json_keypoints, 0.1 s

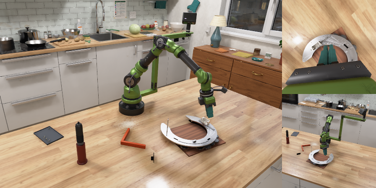R 482 172 135, 15 23 -96, 85 -53 0, 6. Camera 1101 -796 747, -71 56 -42, 61 79 3
{"arm": {"points": [463.4, 144.0, 250.7, 470.4, 178.7, 135.3, 492.6, 164.9, 135.4]}}

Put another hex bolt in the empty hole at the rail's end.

{"arm": {"points": [466.5, 146.9, 212.6, 479.5, 190.3, 101.0, 497.0, 180.3, 101.0]}}
